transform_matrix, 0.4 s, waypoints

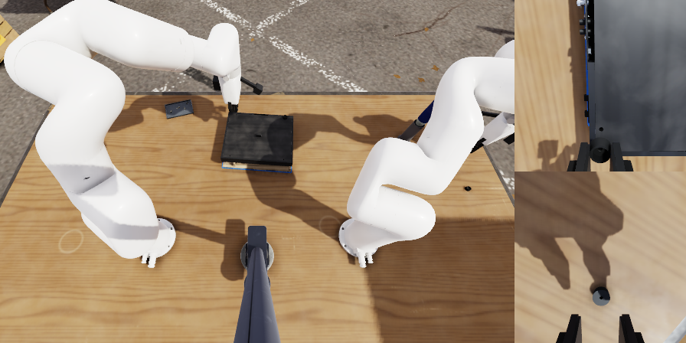R 382 -804 63, 0 0 -100, 50 -87 0, 30. L 520 88 122, 0 0 -100, -100 8 0, 15. Head 0 63. Camera -97 0 788, 45 0 -89, 0 -100 0
right matrix: 0.865 0.501 -0.002 0.382 0.501 -0.865 0.000 -0.804 -0.002 -0.001 -1.000 0.063; gripper: 0.030
left matrix: -0.084 -0.996 -0.002 0.520 -0.996 0.084 0.001 0.088 0.000 0.002 -1.000 0.122; gripper: 0.015
head: -0.001 1.100

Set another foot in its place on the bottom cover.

left matrix: -0.085 -0.996 -0.001 0.520 -0.996 0.085 -0.001 0.088 0.001 0.001 -1.000 0.120; gripper: 0.000
head: -0.003 1.100
